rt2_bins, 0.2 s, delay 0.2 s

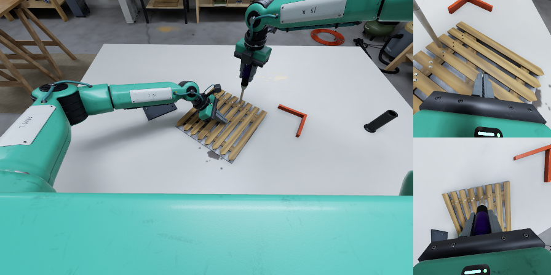R 657 -150 193, 0 -1 -100, -59 -81 0, 29. L 560 -70 36, -12 -70 -71, -99 17 0, 2. Base. Camera 123 1 610, 52 0 -86, 1 -100 0

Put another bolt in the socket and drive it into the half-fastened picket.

0 125 132 132 128 128 142 255 128 129 132 127 128 128 255 128 128 128
